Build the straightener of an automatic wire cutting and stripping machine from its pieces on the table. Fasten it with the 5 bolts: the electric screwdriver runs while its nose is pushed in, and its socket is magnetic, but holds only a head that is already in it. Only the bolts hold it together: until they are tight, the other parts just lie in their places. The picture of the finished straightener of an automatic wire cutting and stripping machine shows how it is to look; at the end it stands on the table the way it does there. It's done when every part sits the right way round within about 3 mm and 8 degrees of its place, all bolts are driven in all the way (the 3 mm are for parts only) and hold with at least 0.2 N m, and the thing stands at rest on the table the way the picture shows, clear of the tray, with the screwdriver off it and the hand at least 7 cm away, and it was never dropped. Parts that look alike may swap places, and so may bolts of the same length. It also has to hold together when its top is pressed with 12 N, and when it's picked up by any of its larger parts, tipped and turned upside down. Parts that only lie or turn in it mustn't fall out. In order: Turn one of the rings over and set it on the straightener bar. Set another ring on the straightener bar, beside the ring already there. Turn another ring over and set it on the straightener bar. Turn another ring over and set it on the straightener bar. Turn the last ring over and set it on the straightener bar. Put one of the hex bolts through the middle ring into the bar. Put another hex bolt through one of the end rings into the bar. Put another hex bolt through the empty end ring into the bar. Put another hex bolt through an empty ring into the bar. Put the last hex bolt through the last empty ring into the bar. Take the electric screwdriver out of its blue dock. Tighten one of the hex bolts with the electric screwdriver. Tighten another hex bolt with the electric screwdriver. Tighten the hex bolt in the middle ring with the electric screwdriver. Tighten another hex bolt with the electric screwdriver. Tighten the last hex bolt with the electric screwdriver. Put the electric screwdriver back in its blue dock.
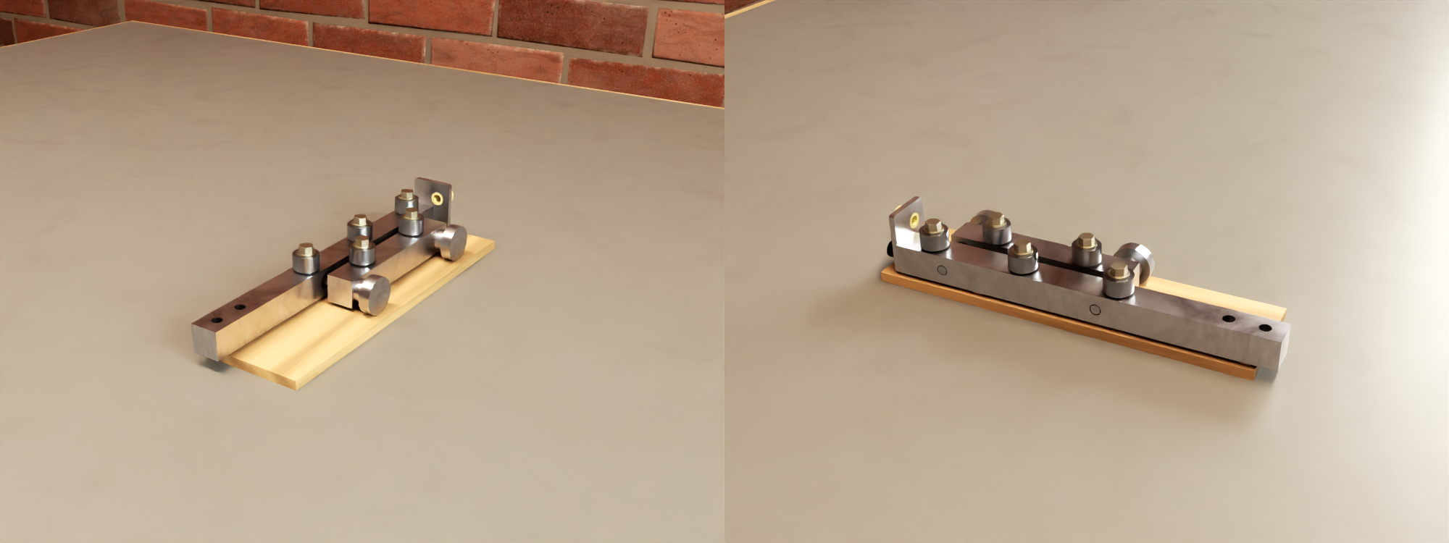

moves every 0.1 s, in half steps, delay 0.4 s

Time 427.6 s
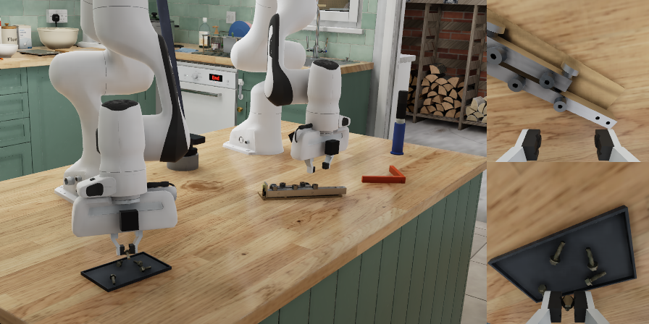C516 R447626523506599486593500536011e429485589 L555616648500600500574500568056e529485728

R565478589525482513500 L575454561501498502500
R566480591525484513500 L576460565501496502500
R566484591524484514500 L575464566
R565486589524482514500 L573468570
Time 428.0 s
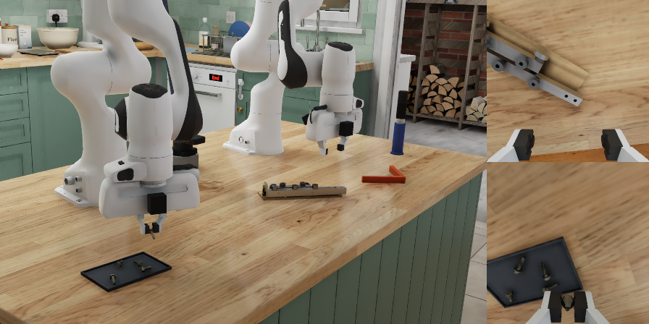C516 R457621538499600501589500545011e431479601 L566605655500600500573500569062e531479739

R565486586524482514500 L571468574502498499500
R567488585524484514500 L569468575502496499500
R566490588522484516500 L568470577
R566492591522484518500 L566472578
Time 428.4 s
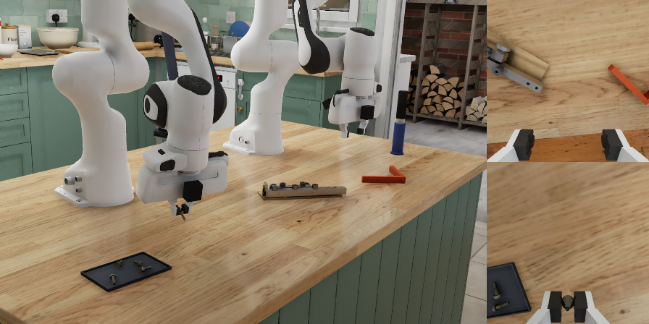C516 R471617557488598516583501555011e432477608 L582596669499600500571500570062e534475750

R565492593522484518500 L564472579500496500500
R564494592522482518500 L561472582
R566494591519482518500 L562472586e501498547
R566496588520484520500 L562474589503498500500
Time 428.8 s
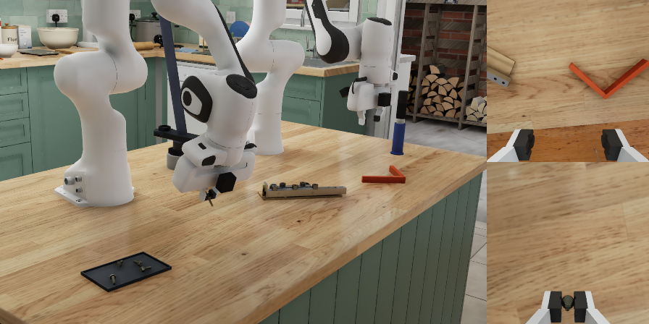C516 R484614575475592529576500565011e437477611 L596589684500600500571500571062e534473761

R566496588519484521500 L559474588501496502500
R565498589519484521500 L555478587500496500500
R565500594519484521500 L553480588
R564502592517484522500 L549482589502498499500
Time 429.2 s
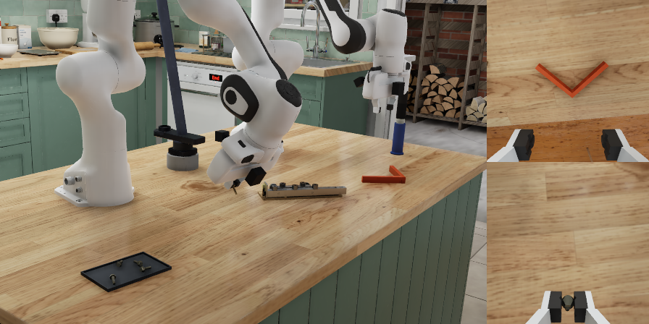C516 R497613594458583537567501574011e446481611 L610583702500600500570500572062e534472771

R567504589516484523500 L549482591502496499500
R564510585514486522500 L547482593
R558518577513488520500 L545482594
R545522561510492513500 L541482598501496502500e498502524
